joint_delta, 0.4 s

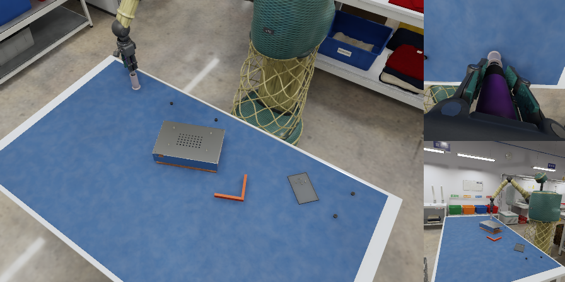R joints 141 25 -18 101 -12 -34 -5, 672 -560 924, 0 0 -100, -25 -97 0, 35. Torso joints 646. Base. Camera 1575 585 2132, -49 -33 -81, -56 83 -1

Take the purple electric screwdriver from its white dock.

R567478486498506432497490 B500500500
